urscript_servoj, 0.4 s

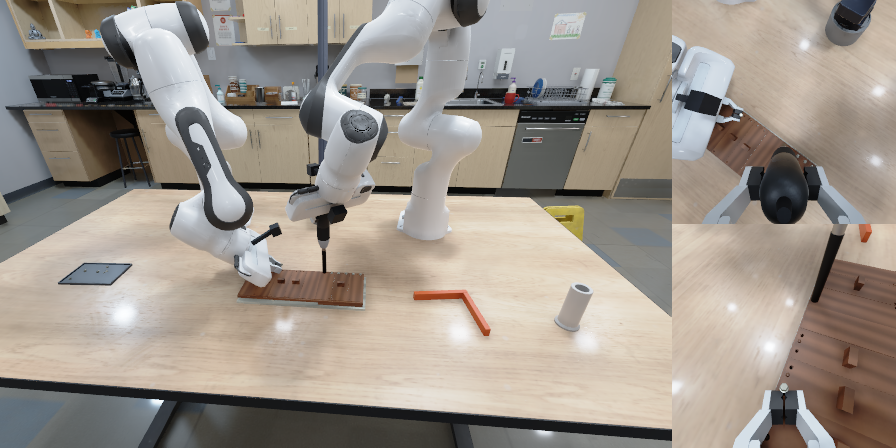R joints -2 26 29 146 81 38 17, 362 -85 36, -26 72 -64, 94 34 0, 2. L joints 41 0 -6 141 37 57 -135, 361 48 195, -44 -31 -85, -58 82 0, 33. Camera 1050 144 532, -88 -8 -46, -9 100 -1
servoj([-0.0308, 0.4571, 0.5054, 2.5399, 1.4165, 0.6665, 0.2933]) # right
rq_move(250) # right
servoj([0.7237, -0.0016, -0.0960, 2.4659, 0.6507, 0.9889, -2.3480]) # left
rq_move(150) # left

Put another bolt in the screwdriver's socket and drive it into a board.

servoj([-0.0297, 0.4636, 0.5047, 2.5375, 1.4194, 0.6620, 0.2888]) # right
rq_move(255) # right
servoj([0.7233, -0.0110, -0.0951, 2.4688, 0.6495, 0.9921, -2.3480]) # left
rq_move(251) # left
